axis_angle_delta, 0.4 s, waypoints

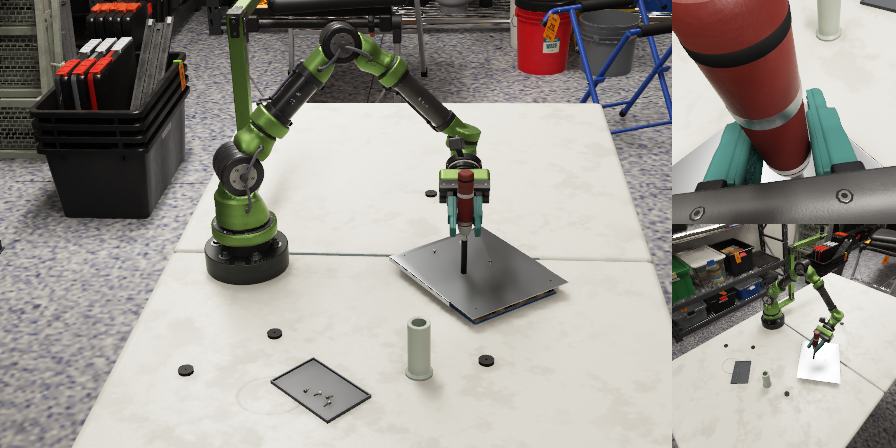R 438 -87 140, 3 -90 -44, -100 -3 0, 34. Camera 422 -1718 1019, -12 87 -47, 99 11 -4

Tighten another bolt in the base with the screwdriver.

position: 0.0 0.0 0.1; rotation: 0.01 1.00 0.05 0.3; gripper: 0.0
